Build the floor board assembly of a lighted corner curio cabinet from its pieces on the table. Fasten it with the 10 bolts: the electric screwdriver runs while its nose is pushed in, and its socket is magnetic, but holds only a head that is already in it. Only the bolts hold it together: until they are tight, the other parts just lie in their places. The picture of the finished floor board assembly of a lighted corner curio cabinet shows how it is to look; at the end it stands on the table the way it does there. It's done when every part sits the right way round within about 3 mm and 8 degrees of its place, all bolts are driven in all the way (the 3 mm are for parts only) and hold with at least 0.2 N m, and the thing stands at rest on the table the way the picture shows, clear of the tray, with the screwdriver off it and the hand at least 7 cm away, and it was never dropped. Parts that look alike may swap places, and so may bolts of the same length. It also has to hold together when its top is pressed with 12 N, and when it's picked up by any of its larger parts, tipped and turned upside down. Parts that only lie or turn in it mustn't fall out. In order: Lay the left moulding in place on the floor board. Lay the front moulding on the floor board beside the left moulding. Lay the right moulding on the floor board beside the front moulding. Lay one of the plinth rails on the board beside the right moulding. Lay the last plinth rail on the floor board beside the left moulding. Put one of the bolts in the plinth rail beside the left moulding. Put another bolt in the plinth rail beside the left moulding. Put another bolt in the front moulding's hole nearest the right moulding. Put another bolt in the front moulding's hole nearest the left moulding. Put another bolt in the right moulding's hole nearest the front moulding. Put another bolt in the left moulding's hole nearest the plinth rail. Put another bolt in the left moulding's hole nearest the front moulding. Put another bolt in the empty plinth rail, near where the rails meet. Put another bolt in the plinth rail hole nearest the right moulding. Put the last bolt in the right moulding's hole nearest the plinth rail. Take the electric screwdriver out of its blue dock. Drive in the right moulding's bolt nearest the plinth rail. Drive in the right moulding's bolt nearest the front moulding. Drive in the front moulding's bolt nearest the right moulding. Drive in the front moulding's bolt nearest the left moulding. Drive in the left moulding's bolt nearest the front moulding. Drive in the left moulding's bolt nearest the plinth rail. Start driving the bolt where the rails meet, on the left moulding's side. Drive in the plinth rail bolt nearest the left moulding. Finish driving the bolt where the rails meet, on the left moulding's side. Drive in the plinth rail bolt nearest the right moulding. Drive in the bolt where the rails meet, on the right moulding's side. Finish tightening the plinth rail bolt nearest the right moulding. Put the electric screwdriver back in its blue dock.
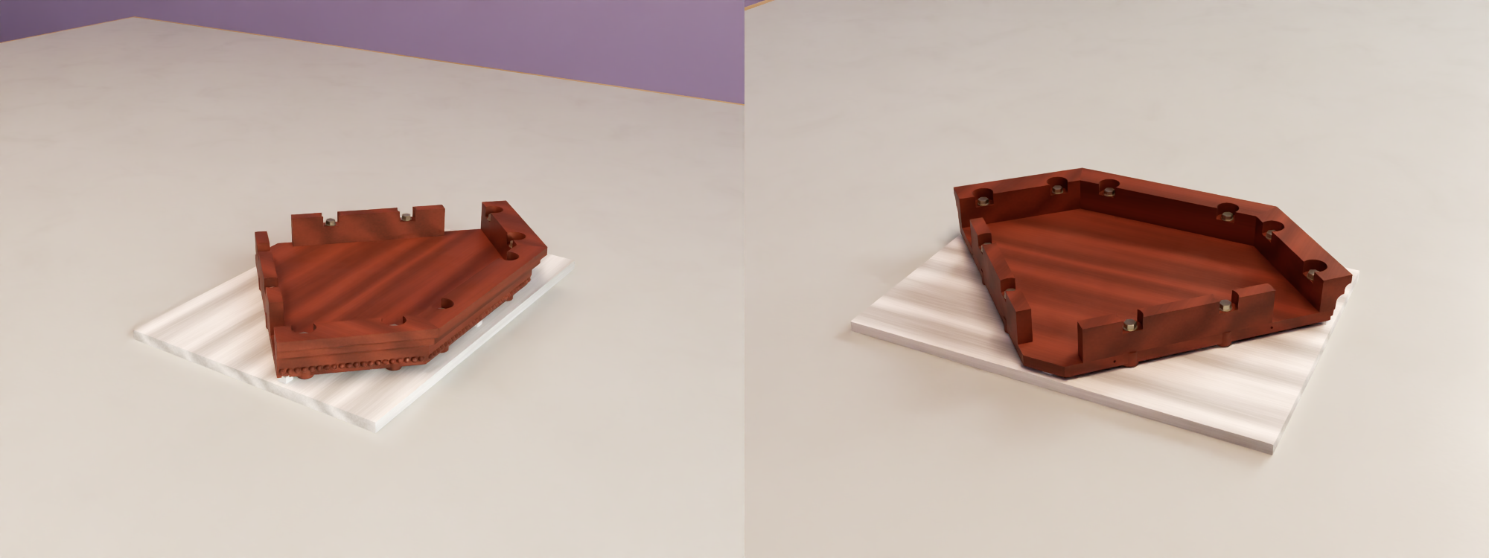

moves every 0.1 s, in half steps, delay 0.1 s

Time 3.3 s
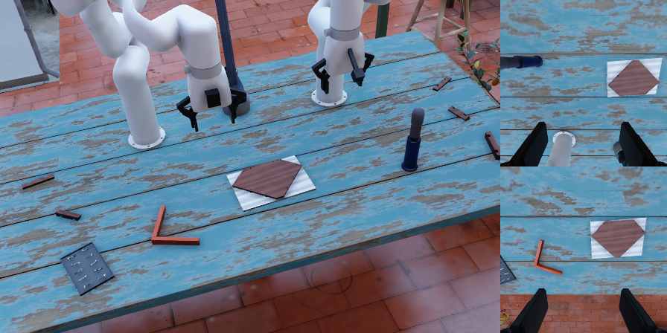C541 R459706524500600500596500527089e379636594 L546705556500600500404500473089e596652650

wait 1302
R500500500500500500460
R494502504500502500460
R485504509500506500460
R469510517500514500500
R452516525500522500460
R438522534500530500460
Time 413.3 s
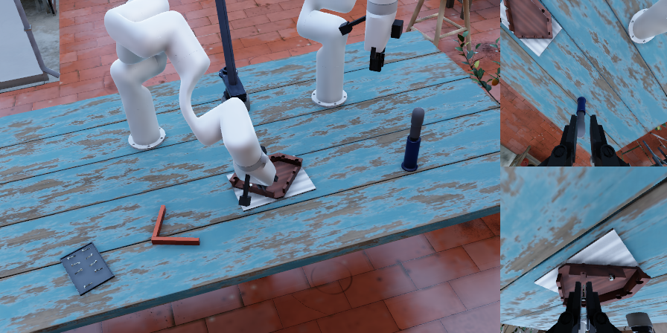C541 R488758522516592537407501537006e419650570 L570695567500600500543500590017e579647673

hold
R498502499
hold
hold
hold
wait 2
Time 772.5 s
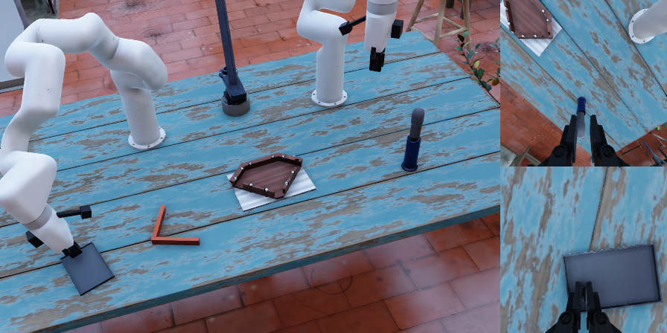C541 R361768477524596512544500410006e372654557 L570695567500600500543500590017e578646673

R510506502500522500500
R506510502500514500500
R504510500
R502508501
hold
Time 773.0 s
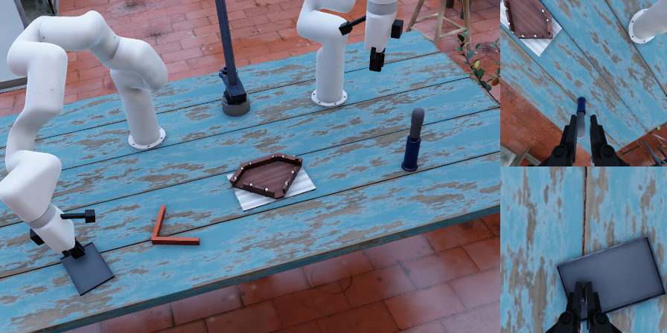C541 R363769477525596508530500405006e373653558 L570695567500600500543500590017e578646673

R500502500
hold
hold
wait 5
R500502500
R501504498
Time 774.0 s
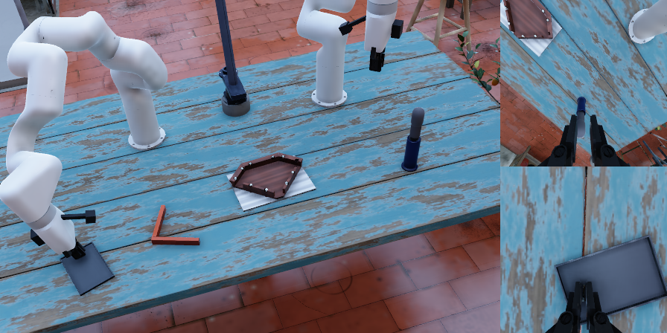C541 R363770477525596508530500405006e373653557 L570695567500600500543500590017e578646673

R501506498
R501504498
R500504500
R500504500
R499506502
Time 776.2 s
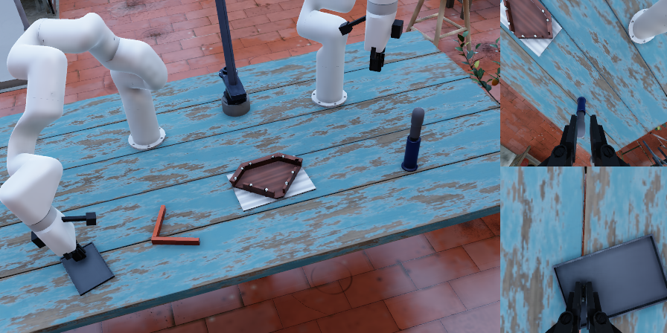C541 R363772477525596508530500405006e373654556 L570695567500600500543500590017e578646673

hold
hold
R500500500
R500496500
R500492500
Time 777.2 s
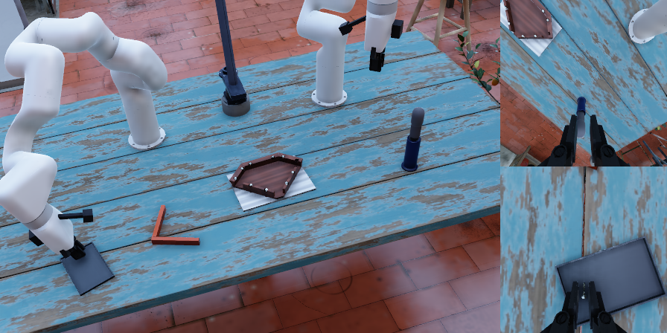C541 R363769477532594509529499404013e371654557 L570695567500600500543500590017e578646673

R496498498510502465500
R496498500510502465500
R494498498511502463500
R496500498511502463500
R494500499510502465500
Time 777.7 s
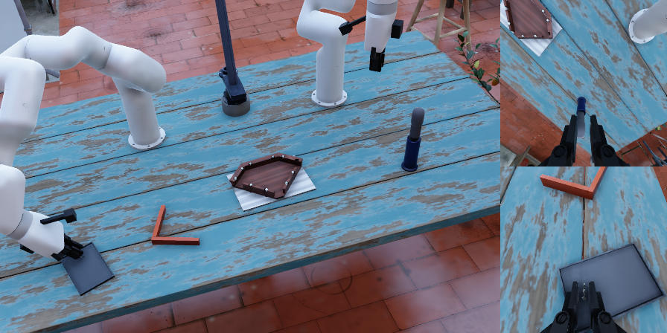C541 R362768476557580517528500404013e361664551 L570695567500600500543500590017e578646673

R494500498510502465500
R494498498510502465500
R496500500509502469500
R496498500506500476500
R498500499505500483500
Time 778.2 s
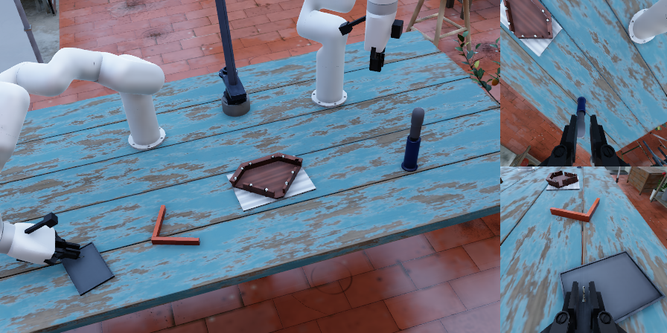C541 R360768476578558521526500404013e350680547 L570695567500600500543500590017e578646673

R501500498503500488500
hold
hold
hold
hold
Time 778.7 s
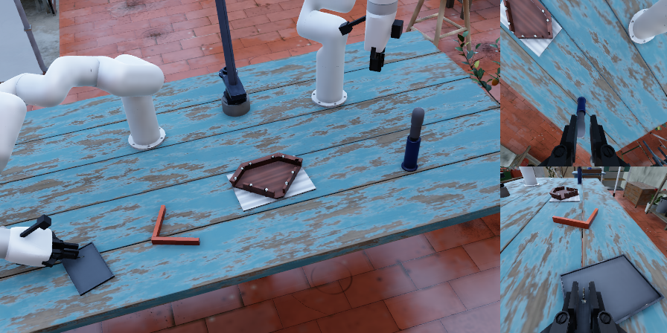C541 R360767476583551523526500404013e348687546 L570695567500600500543500590017e578646673

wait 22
R500502500
R500506500502502501500
R500508500
R500508500500502500500
R498508499
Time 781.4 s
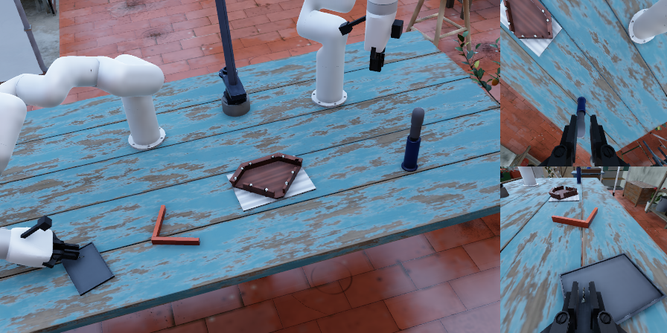C541 R360769476583551522526501403013e348687546 L570695567500600500543500590017e578646673

R498508499
R499506497
R501504498
R500504500
R502506501
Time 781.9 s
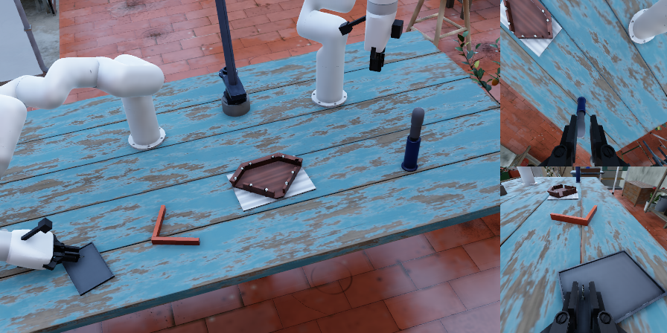C541 R360770476583551522525500403013e347688545 L570695567500600500543500590017e578646673

R500506500
R500500500
hold
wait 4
R500500500500500500487
hold
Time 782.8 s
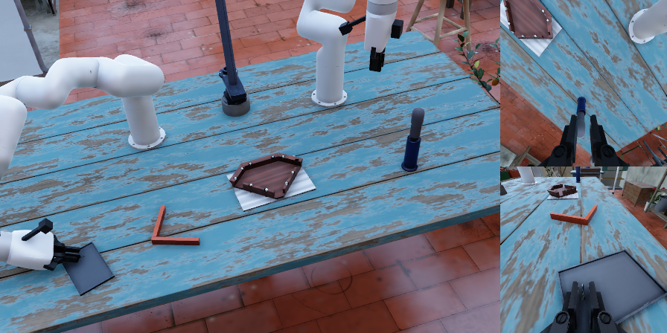C541 R360771476583551522525500403013e347688545 L570695567500600500543500590017e578646673

hold
hold
hold
hold
hold
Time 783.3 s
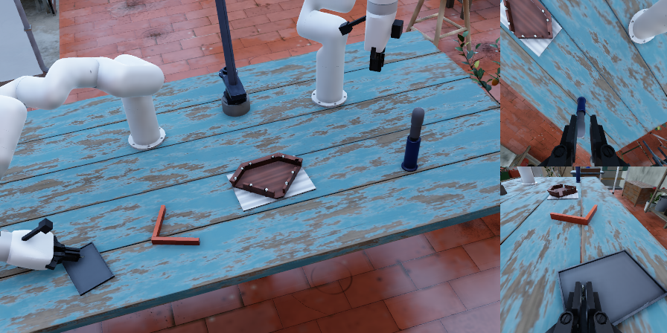C541 R360771476583551522525500403006e347688545 L570695567500600500543500590017e578646673

hold
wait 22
R500498500
R502494501
R502484501
R503470503499502502500
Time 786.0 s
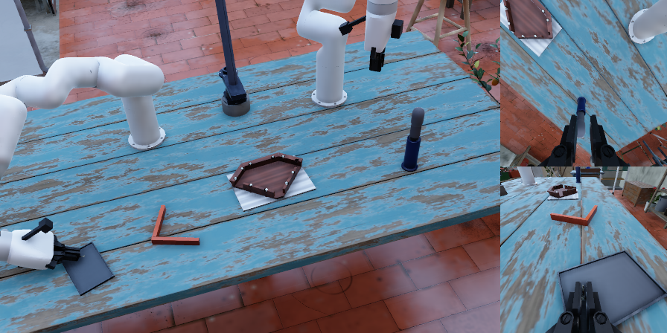C541 R360770476583551522525500403006e348688546 L570695567500600500543500590017e578646673

R512460507503504503500
R528458512507508505500
R548466520511514509500
R559474530516522513500
R569482536519526517500
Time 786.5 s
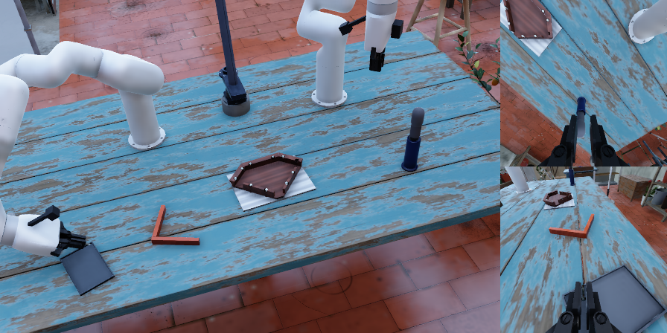C541 R368761479582554518517507402006e351674550 L570695567500600500543500590017e578646673

R576490541521526518500
R578490542519528517500
R578490542521528518500
R578490542521528518500
R580490541521526518500
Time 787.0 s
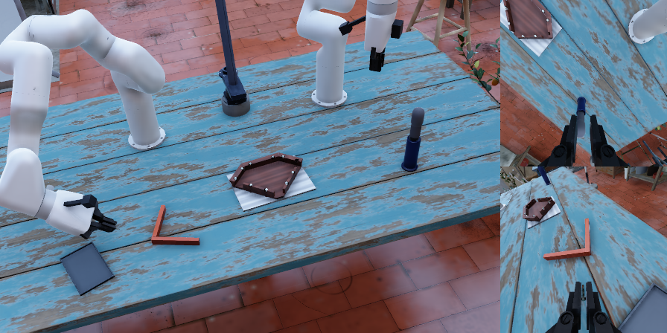C541 R387758489577563509489526404006e365653561 L570695567500600500543500590017e578646673

R578494542521528518500
R577492539519528517500
R579492538519528517500
R577492538521526518500
R579494540521526518500
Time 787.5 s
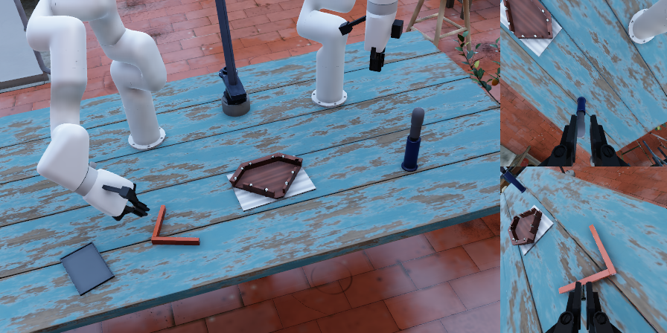C541 R408756500568573503461540417006e380641575 L570695567500600500543500590017e578646673

R579498540521528518500
R582500542521528518500
R580498541521528518500
R579498538519528517500
R579500540519528517500
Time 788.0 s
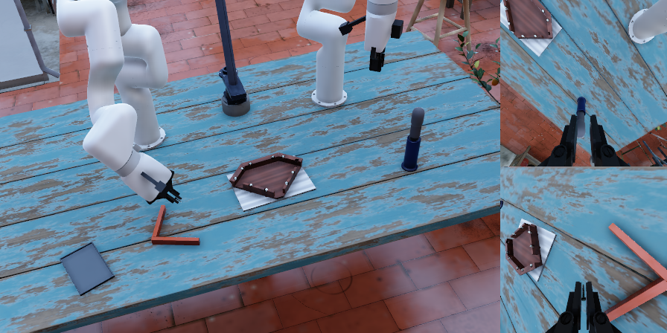C541 R429755510556582503436546439006e390637587 L570695567500600500543500590017e578646673

R578502542521526518500
R580500541521528518500
R579502540519528517500
R578500542520528515500
R580500543522528516500
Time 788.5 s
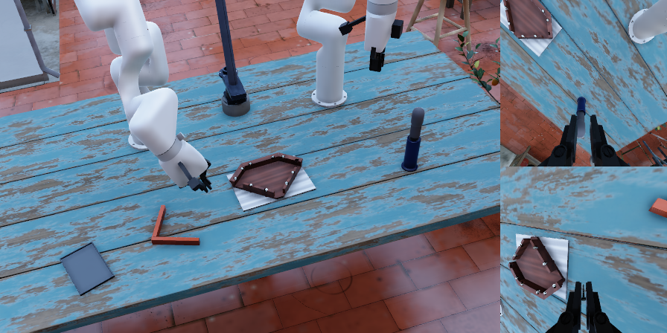C541 R448755519545589506418544463006e395636593 L570695567500600500543500590017e578646673

R577500539521528518500
R578498542521526518500
R580496541519528517500
R579496540520528515500
R576498541522528516500
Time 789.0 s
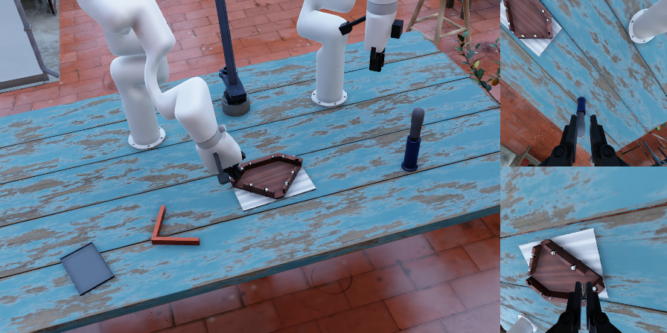C541 R471755531533594514406533496006e398637590 L570695567500600500543500590017e578646673

R574498540522528516500
R580498543522528516500
R581498544521528518500
R579500540521528518500
R580500541522528516500
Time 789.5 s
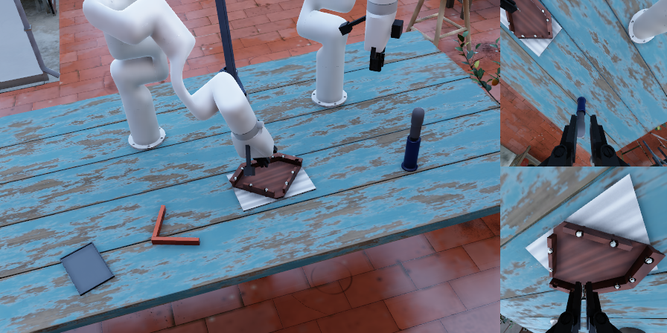C541 R492755542523594525405517526006e404640580 L570695567500600500543500590017e578646673

R577498538520528515500
R572502535518526514500
R556510531514520513500
R540520519512514507500
R525526513507508503500
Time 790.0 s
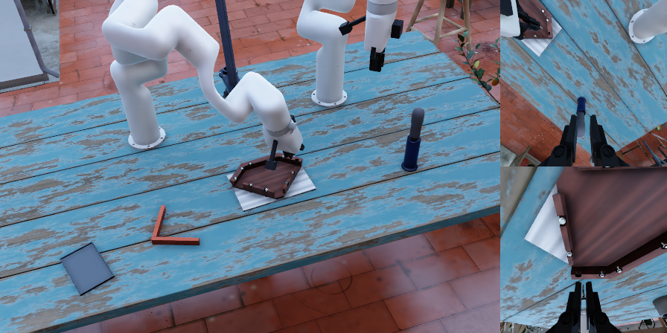C541 R510756551518592536412499547006e414648570 L570695567500600500543500590017e578646673

R511528505e510518481
R507520503500502500500
R503510499
hold
hold
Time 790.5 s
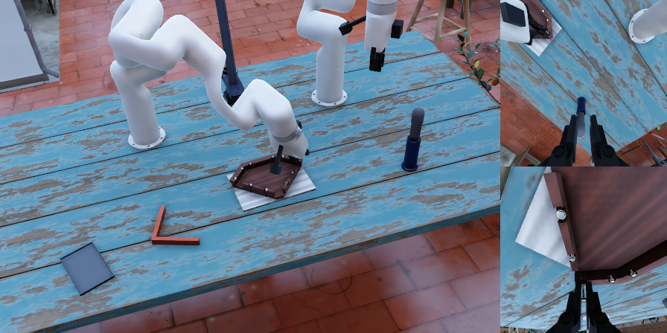C541 R512761552517591537413497549006e418652566 L570695567500600500543500590017e578646673

hold
R500500500
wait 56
R500502500
R500504500
R500506500
R500508500
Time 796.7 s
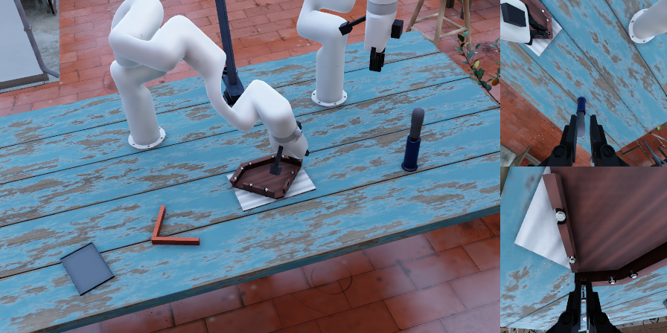C541 R512762552518591537413497549006e418652566 L570695567500600500543500590017e578646673

R500510500499500502500
R498508499
R500506500
hold
R499504502
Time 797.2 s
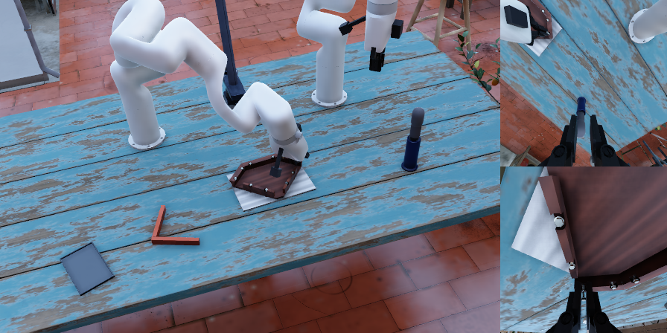C541 R512764552517591537413496549006e419652565 L570695567500600500543500590017e578646673

R500502500
R498504499
R500504500
R500506500
R500506500
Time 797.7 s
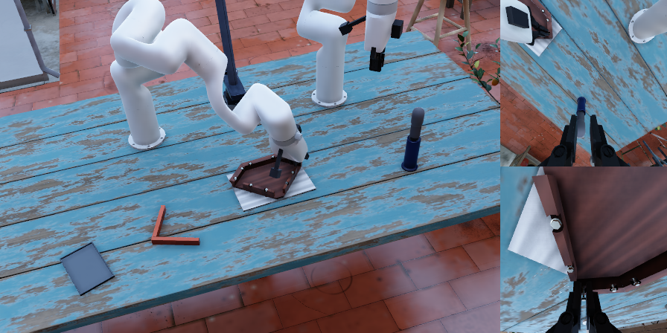C541 R512765552517591537413496549006e419653565 L570695567500600500543500590017e578646673

R500506500
R500506500
hold
hold
hold
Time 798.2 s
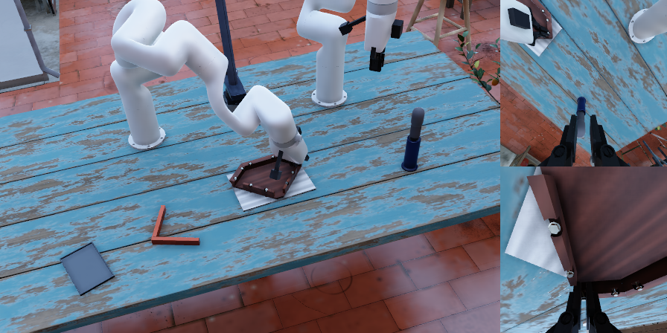C541 R512766552517591537413496549006e419653564 L570695567500600500543500590017e578646673

hold
hold
hold
hold
hold
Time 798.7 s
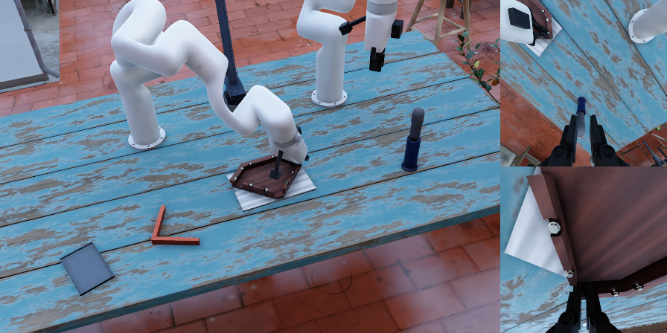C541 R512766552517591537413496549006e419653564 L570695567500600500543500590017e578646673

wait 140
R500500500500500500514
R500500500500500500506
hold
hold
L503500499
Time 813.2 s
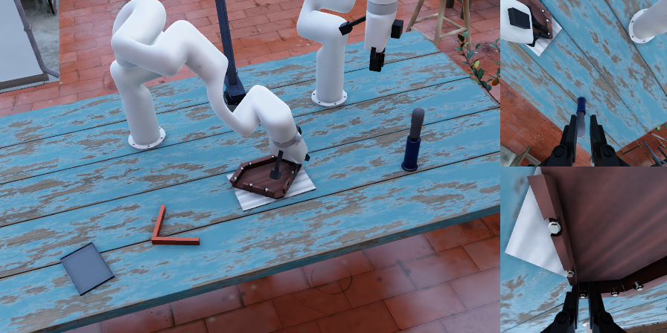C541 R512766552517591537413496549013e419653564 L570695567500600500543500590017e578646673

R500498500 L509504493500498500500
R499492497 L521508487500496500540
R498480495 L535514478500492500540
R497470492499500497495 L552518470500490500540
R495462491497496497500 L564524462500488500540
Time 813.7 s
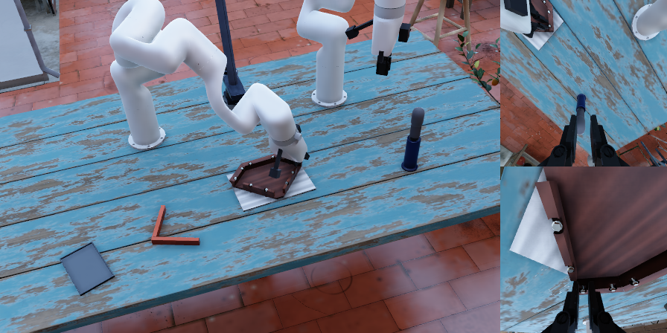C541 R512763551517591537413496549012e419653565 L576697564500600500539500592021e577645671

R492462492496490494500 L572528459500486500540e489484459
R491470492492482488500 L571530461500486500537
R488482488489478485500 L568532464498488499500
R487490486488474482500 L555538467498490499500
R488496486487472479500 L540546473498492499500
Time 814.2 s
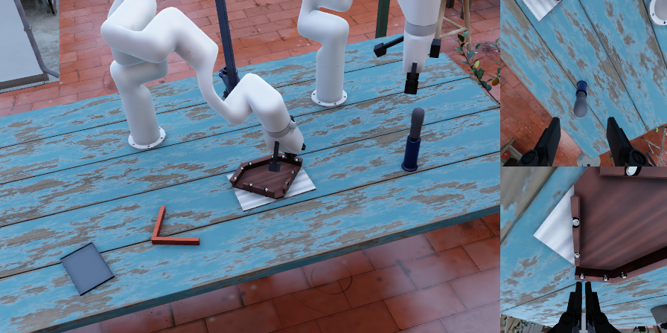C541 R509756549521592533407508537004e413648569 L594705554500600501528500596066e573640660

R487500486487470479500 L524556484e493494475
R487500486487470479500 L512558492498498499500
R487500484487472479500 L503554497
R487498486485472478500 L496544498
R487498486485472478500 L497532501
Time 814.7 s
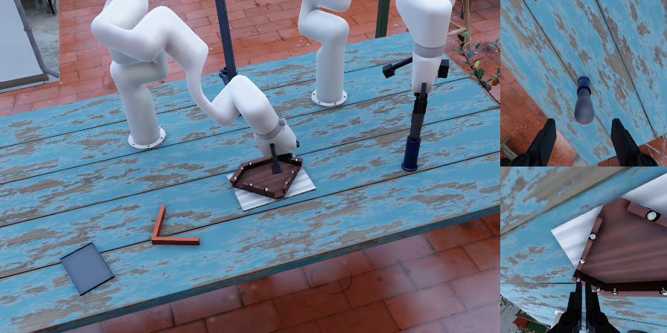C541 R506755545530591529405529509004e408646569 L598718551500600500525500597071e570639652

R487500486487472479500 L499518502
R485502485487472479500 L499508502
R488500488487472479500e472502484
R488500488487472479500
R487500486487472479500
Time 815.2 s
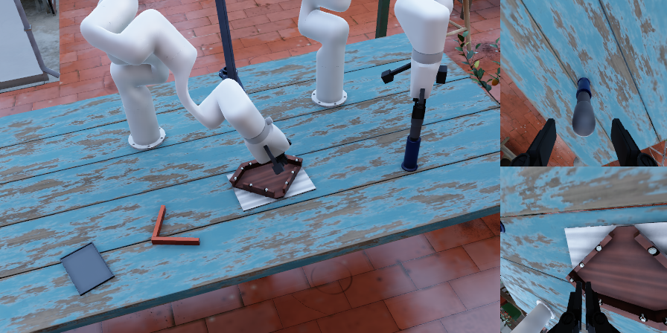C541 R502755541541588526414546480004e402645568 L598722551500600500525500597071e570638652

R487500486487472479500
R485498485487472479500
R486500487487470479500
R486500487488470477500
R487500486488472477500
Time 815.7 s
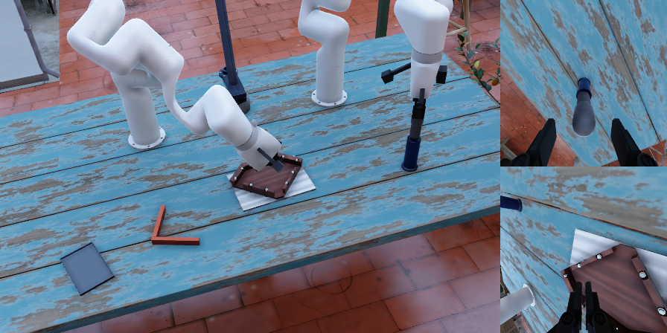C541 R499755538550582527433556452004e394647563 L598722551500600500525500597071e570638652

R487498484487472479500
R488498488487470479500
R484500487487472479500
R484500487487472479500
R486498487487472479500
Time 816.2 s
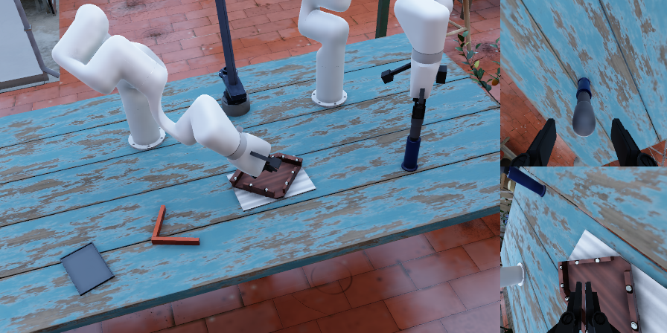C541 R495754535557576531457560432004e384652556 L598722551500600500525500597071e570638652

R487498486487472479500
R485498485487472479500
R486498487487470479500
R486500487487470479500
R484502487487472479500
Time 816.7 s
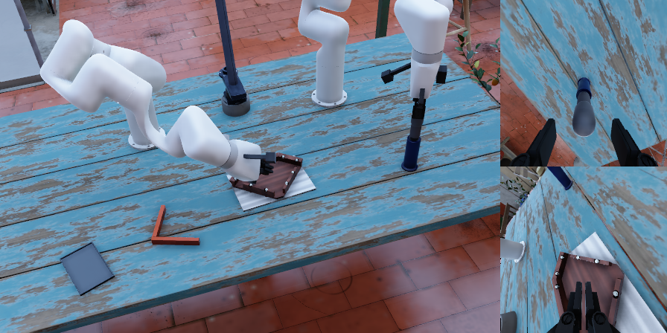C541 R491754531562569538491554416004e374660550 L598722551500600500525500597071e570638652

R487504486487472479500
R487506486487470479500
R486508487487470479500
R484506487487472479500
R483506488488472477500
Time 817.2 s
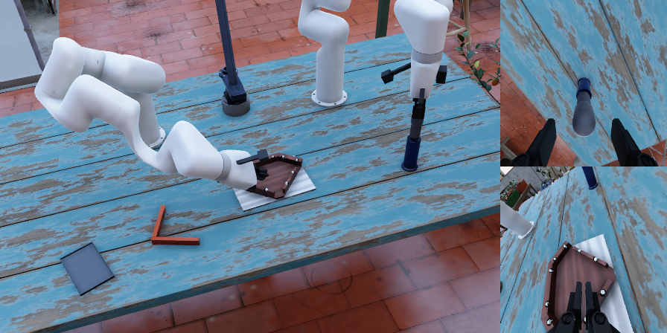C541 R488755528563563546520543412004e367670545 L598722551500600500525500597071e570638652

R484508487487472479500
R484510487487470479500
R488506488487470479500
R484508487487472479500
R486506487485472478500
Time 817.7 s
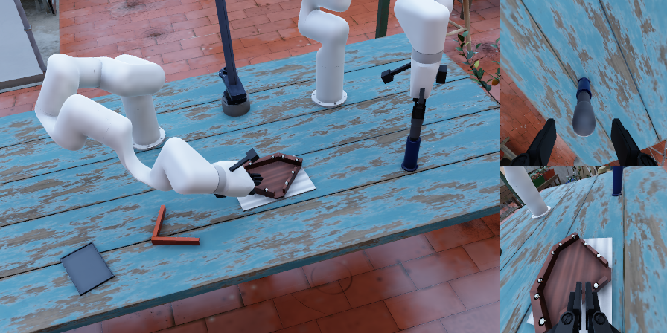C541 R483757525561556556552524418004e362680541 L598722551500600500525500597071e570638652

R486508487487472479500
R488510488488472482500
R487516490489476485500
R491524492490480487500
R493530495495488491500
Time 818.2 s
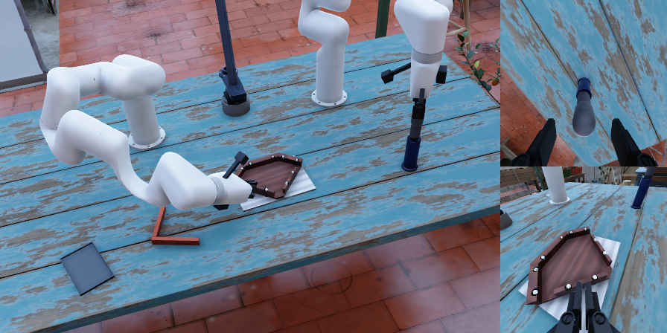C541 R479760521557553563573504432004e361689537 L598722551500600500525500597071e570638652

R500532500498494495500
R498534499
R502524501
R501514498
R501506498
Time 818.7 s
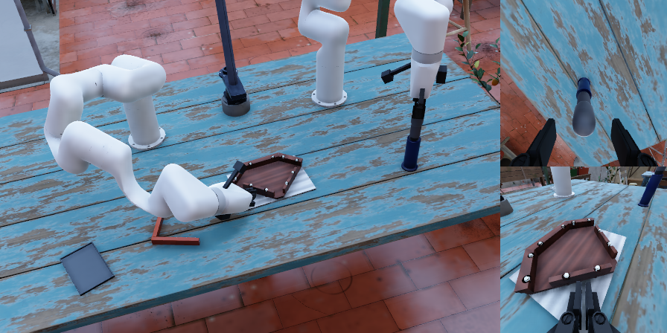C541 R479768521556552565576500435004e362694535 L598722551500600500525500597071e570638652

hold
hold
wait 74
L500504500
L500510500500500500476e503500497
L502520501
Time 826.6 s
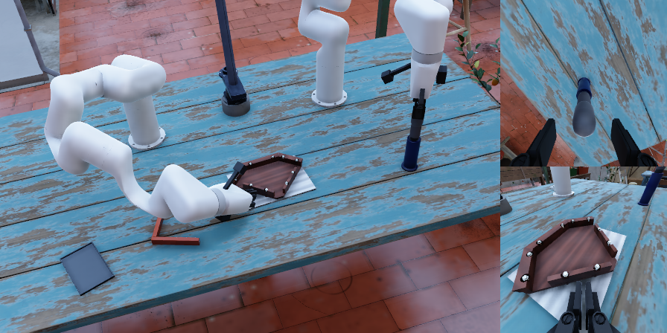C541 R479768521556552564576500435004e363694535 L598722551500600500525500597071e570638652

L502528501
L502536501
L500544500
L501540498500498500500e493498482
L500534500
